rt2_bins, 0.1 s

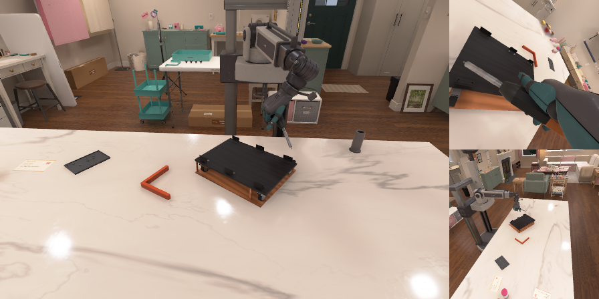R 554 51 160, -28 4 -96, 37 -92 -14, 0, tips 65 96 79, 21 40 86, 5 32 79, -11 31 74, -28 37 71. Base. Camera 1439 -45 573, -85 -9 -52, -10 99 -1

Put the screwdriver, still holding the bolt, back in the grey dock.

0 124 133 132 122 132 141 255 128 128 128 128 128 128 128 128 128 128 128 128 128 128 128 128 128 128
